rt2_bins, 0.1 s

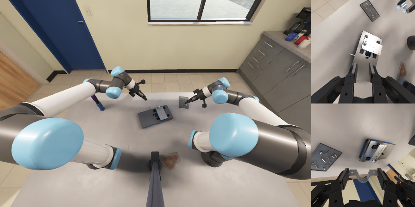R 430 -275 945, 7 62 -78, -59 66 47, 66. L 449 86 984, -1 -50 -86, -75 -56 34, 28. Camera -86 -1 1616, 60 -1 -80, -1 -100 0

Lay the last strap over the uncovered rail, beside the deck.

0 133 146 129 128 114 145 87 130 117 130 121 144 150 172
